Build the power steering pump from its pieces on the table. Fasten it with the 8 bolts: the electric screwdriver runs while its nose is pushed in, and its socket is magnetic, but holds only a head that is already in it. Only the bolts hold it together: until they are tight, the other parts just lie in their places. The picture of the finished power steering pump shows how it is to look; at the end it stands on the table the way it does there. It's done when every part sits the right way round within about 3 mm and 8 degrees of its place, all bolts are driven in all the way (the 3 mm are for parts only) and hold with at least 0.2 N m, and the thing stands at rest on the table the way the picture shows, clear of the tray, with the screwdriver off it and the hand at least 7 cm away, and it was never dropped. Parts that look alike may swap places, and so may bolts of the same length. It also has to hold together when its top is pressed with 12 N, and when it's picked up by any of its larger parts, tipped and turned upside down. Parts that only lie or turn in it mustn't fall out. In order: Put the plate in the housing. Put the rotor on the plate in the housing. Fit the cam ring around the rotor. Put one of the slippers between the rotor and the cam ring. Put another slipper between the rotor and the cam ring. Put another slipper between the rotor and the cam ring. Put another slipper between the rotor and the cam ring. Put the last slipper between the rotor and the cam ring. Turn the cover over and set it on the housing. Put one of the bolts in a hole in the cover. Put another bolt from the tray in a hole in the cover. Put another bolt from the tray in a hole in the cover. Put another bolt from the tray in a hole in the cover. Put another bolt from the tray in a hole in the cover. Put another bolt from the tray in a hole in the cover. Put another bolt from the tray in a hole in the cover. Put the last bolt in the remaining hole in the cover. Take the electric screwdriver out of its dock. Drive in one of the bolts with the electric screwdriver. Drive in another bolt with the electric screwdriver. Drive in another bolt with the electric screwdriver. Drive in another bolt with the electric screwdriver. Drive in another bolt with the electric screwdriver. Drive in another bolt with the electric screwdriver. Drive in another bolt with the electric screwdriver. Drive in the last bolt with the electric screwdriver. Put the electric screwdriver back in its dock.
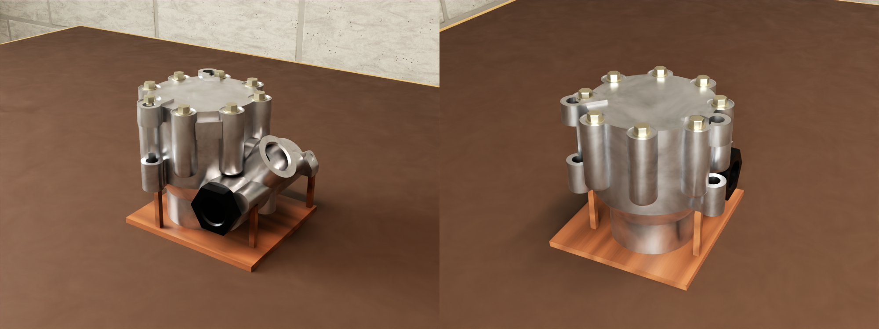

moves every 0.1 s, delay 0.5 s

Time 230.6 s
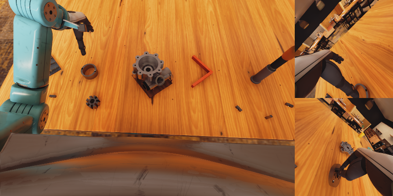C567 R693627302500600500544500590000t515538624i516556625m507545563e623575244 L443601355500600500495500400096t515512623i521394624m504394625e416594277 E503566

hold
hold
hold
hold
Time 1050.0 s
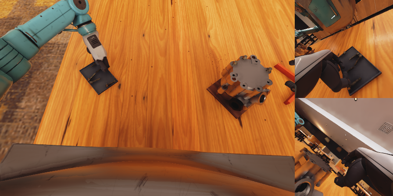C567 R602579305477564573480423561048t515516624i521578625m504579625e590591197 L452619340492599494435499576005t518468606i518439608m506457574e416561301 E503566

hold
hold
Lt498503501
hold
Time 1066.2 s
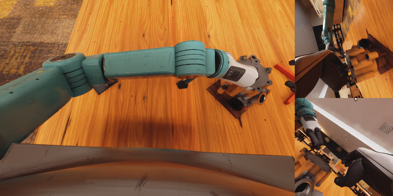C567 R602579305477564573480423561048t515516624i521578625m504579625e590591197 L570582313558549565422510562000t518463606i519447607m507455565e453570299 E503566

L498500497508500493500
L497500497508500493500
L497502497508500493500
L498501497507500494500
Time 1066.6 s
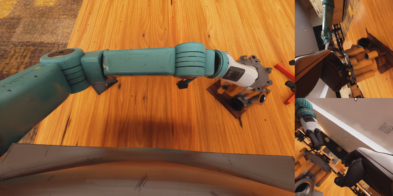C567 R602579305477564573480423561048t515516624i521578625m504579625e590591197 L570582313559547566422510562000t518463606i519447607m507455565e453568300 E503566

L499501498506500495500
L499500499504500497500
hold
hold
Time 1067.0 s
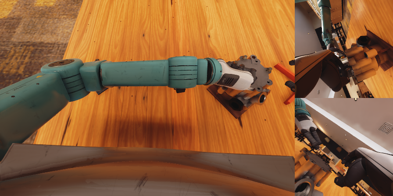C567 R602579305477564573480423561048t515516624i521578625m504579625e590591197 L569582312562534570423510563000t518463606i519447607m507455565e450574297 E503566

hold
hold
hold
hold
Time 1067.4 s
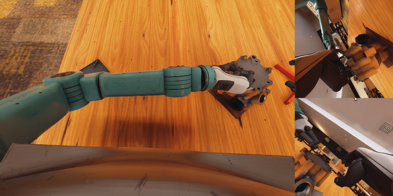C567 R602579305477564573480423561048t515516624i521578625m504579625e590591197 L568582311565524573424510564000t518463606i519447607m507455565e448579293 E503566

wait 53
Lt501497499i501504498
L500501500t501492497i502508496m500500501
L499502499t502487493i503512492
L499503499t502486492i502513491m500500499
L499504499t502485492i501514490m500500498
L500505499m500500497
L501505499
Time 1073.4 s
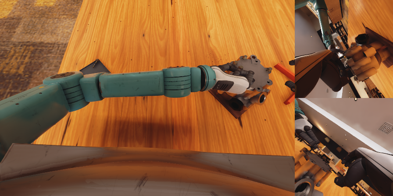C567 R602579305477564573480423561048t515516624i521578625m504579625e590591197 L568582311564523573424510564000t518463606i519447607m507455565e448580293 E503566

L501504499
L501503499t502488493i503511492
Lt501495498i501505498
Lt500501500i500499500
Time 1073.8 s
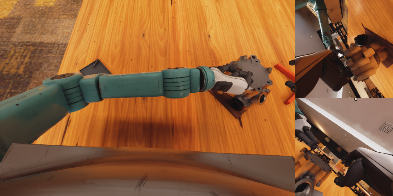C567 R602579305477564573480423561048t515516624i521578625m504579625e590591197 L568583311564523573424510564000t518462606i519448608m507455565e448580292 E503566

hold
Lt500502500i500498500
Lt500503500i499497500
Lt500506501i499494500m500500502
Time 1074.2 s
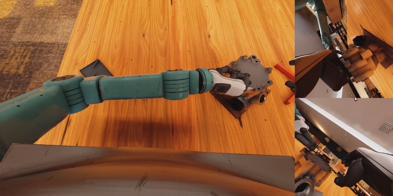C567 R602579305477564573480423561048t515516624i521578625m504579625e590591197 L568585311564523573424510564000t518462606i519448608m507455563e448581291 E503566

Lt500507500i499491500m500501506
Lt500506500m500502507
Lm500501507
Lt500501500m500500505
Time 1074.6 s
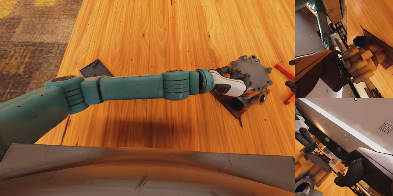C567 R602579305477564573480423561048t515516624i521578625m504579625e590591197 L568585311565523573424510564000t518463606i519446608m507455563e448581291 E503566

Lt500498500i500500499m500499504
Lt500498500
hold
hold
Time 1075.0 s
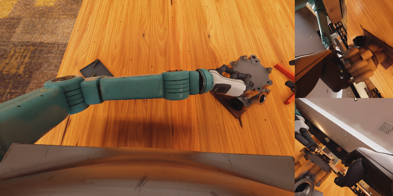C567 R602579305477564573480423561048t515516624i521578625m504579625e590591197 L568585311565523573424510564008t518470606i518438608m507457568e448581291 E503566

hold
hold
hold
hold
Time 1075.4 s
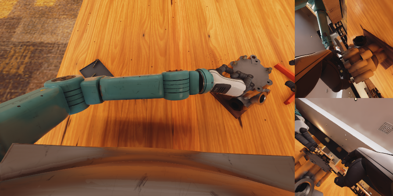C567 R602579305477564573480423561048t515516624i521578625m504579625e590591197 L568585311565523573424510564009t518470606i518437608m507456573e448581291 E503566

hold
hold
hold
hold
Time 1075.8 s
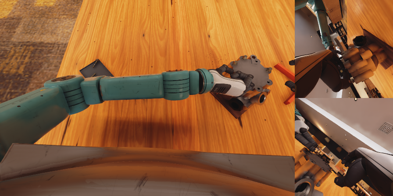C567 R602579305477564573480423561048t515516624i521578625m504579625e590591197 L568585311564523573424510564008t518470606i518437607m507456574e448581291 E503566

hold
hold
hold
hold
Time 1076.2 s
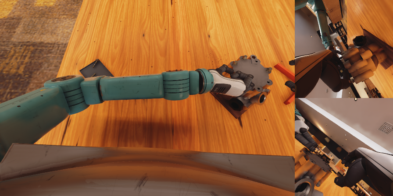C567 R602579305477564573480423561048t515516624i521578625m504579625e590591197 L568585311564523573424510564008t518470606i518437607m507456574e448581291 E503566

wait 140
L499498500
L499495500
L495492502499500501500
L489489503497499502500
L480488506495499504500
L472488508493499505500t500499500i500501500
L463492511491499508500
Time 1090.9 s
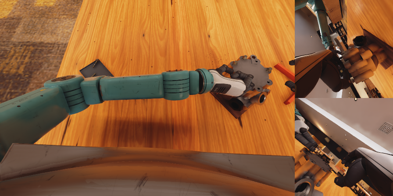C567 R602579305477564573480423561048t515516624i521578625m504579625e590591197 L568585311565523573424510564008t518470606i518437607m507456574e448581291 E503566

L456495514489498509500t500496498i500504498m500500498
L452499515488498510500t501493497i501507497m500500497
L450503516487498510500m500500497
L450505516486498511500t500502501i500498502m500500502
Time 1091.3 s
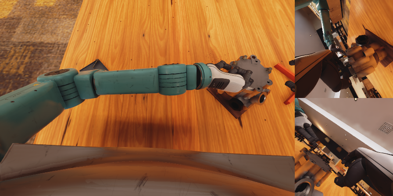C567 R602579305477564573480423561048t515516624i521578625m504579625e590591197 L563581312563528572423511563008t518470606i518437607m507456574e444577295 E503566

L450505516486498511500m500500502
L450506516487498510500t499504502i499496502
L450509517487498510500m499500501
L450511517486498510500
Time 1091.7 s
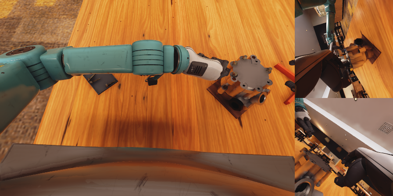C567 R602579305477564573480423561048t515516624i521578625m504579625e590591197 L546579317557546568420510560003t518466605i518440606m507456572e429565303 E503566

L450511518486498511500m500500501
L450512518486498510500
L451512517486498510500
L451513516486498510500
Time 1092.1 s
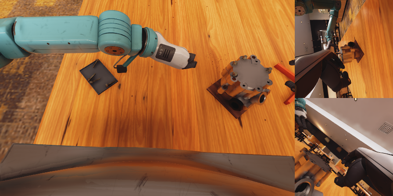C567 R602579305477564573480423561048t515516624i521578625m504579625e590591197 L524582324547566559417509556005t518467606i518439608m507456573e412548304 E503566

L452514517486498510500
L452515517486498510500
L452517516486498510500e496499497
L453518516487498510500
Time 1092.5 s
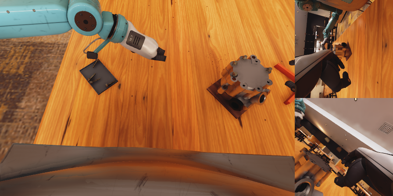C567 R602579305477564573480423561048t515516624i521578625m504579625e590591197 L503587330534582546415507551005t517468606i518439608m506456574e400540300 E503566

L454519516487498509500
L455522515486498509500
L457525515486498509500
L462527514488498509500e518506511
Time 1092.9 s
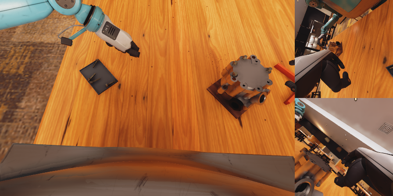C567 R602579305477564573480423561048t515516624i521578625m504579625e590591197 L482594337521593529412505548005t517468606i518439608m507456574e395541297 E503566

L468528512490498508500
L476524509492499507500
L484521506494499505500
L491515504497500503500
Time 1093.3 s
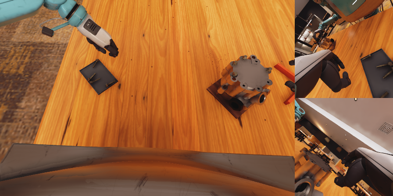C567 R602579305477564573480423561048t515516624i521578625m504579625e590591197 L462602342508599510411503545005t517468606i518439608m507456574e396542297 E503566

L496509502499500502500
L499505501
hold
hold
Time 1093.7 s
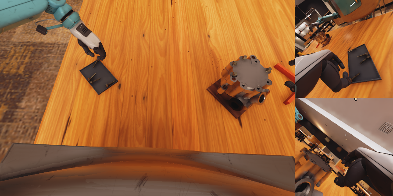C567 R602579305477564573480423561048t515516624i521578625m504579625e590591197 L448613347498600494410500543005t517468606i518439608m507456574e403546301 E503566

hold
hold
hold
hold
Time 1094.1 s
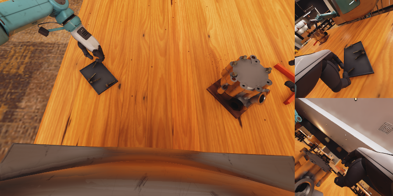C567 R602579305477564573480423561048t515516624i521578625m504579625e590591197 L445618348495599491409499542005t517468606i518439608m507456574e407548302 E503566

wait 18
L500502500
L500505500500499500500
L501508501
L502510501
L503508500500504500500
L504504498500508500500
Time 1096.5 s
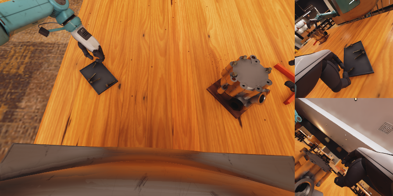C567 R602579305477564573480423561048t515516624i521578625m504579625e589591197 L445618348495599491409499542005t517468606i518439608m507456574e407548302 E503566

L505501498500511500500t500498499i500502499m500500499
L505501498500513500500t501496498i501504498m500500497
L503502499500510500500t501495498i501505498
L502503499500506500500m500500497
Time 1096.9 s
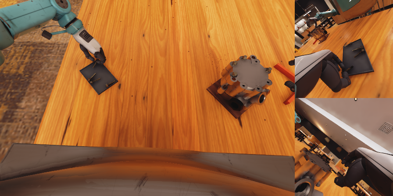C567 R602579305477564573480423561048t515516624i521578625m504579625e590591197 L446621348495599491409499542005t517468606i518439608m507456574e409550303 E503566

Lt500498500i500501500m500500497
L500503500m500500497
L500502500t499500501m500500497
Lt499501501m500500497
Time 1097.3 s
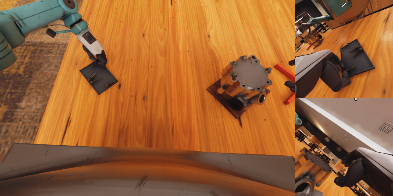C567 R602579305477564573480423561048t515516624i521578625m504579625e590591197 L447622347494599492417499556002t518465605i518441606m507456572e414551305 E503566

Li500499501m500500499
Lt500501501m500500501
Lm500500503
Lt499502501m500500503
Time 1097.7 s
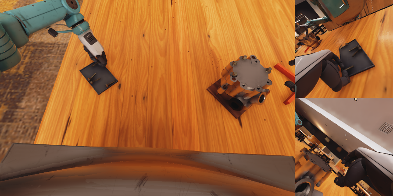C567 R602579305477564573480423561048t515516624i521578625m504579625e590591197 L448623347493599492419499559000t518464605i519441606m507456568e416552305 E503566

Lm500500503
Li499499501m500500503
hold
Lt500499500i500501500
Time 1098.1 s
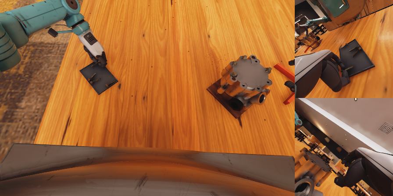C567 R602579305477564573480423561048t515516624i521578625m504579625e589591197 L448623347494599492419499559001t518465605i519441607m507456567e416552305 E503566

Lt500498499i500501499m500500498
Lt500497499i500502499m500500497
Lm500500497
Lm500500497
Lm500500497
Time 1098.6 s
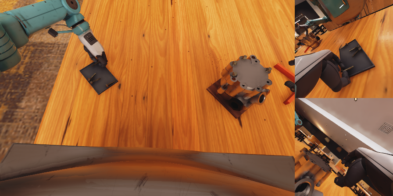C567 R602579305477564573480423561048t515516624i521578625m504579625e589591197 L448623347493599492419499559002t518465606i518441608m507457572e416552305 E503566

hold
Lm500499498
hold
Li500502500
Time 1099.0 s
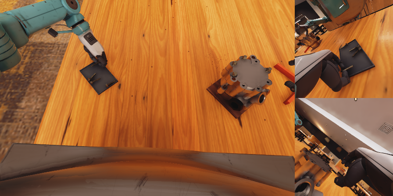C567 R602579305477564573480423561048t515516624i521578625m504579625e589591197 L448623347494599492419499559000t518464605i518441607m507456569e416552305 E503566

hold
hold
hold
Li501503499
hold
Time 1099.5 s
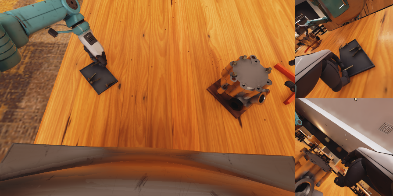C567 R602579305477564573480423561048t515516624i521578625m504579625e589591197 L448623347494599492419499559000t518464605i518441607m507455565e416552305 E503566

hold
Lt500498500i500502499
hold
hold
hold
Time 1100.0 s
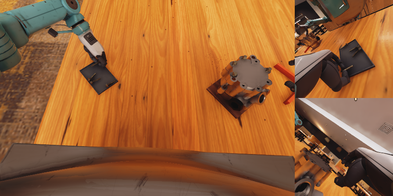C567 R602579305477564573480423561048t515516624i521578625m504579625e589591197 L448623347494599492419499559000t518464605i519442607m507455565e416552305 E503566

hold
hold
Lt500498499
hold
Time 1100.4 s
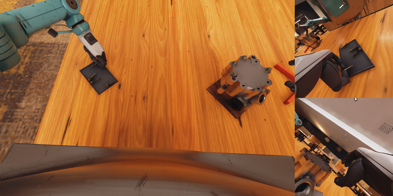C567 R602579305477564573480423561048t515516624i521578625m504579625e590591197 L448623347494599492419499559000t518463606i519443607m507455565e416552305 E503566

hold
L500500501
L501497501
L502493500
L506486499501500499500e489489500
L511479497503500498500
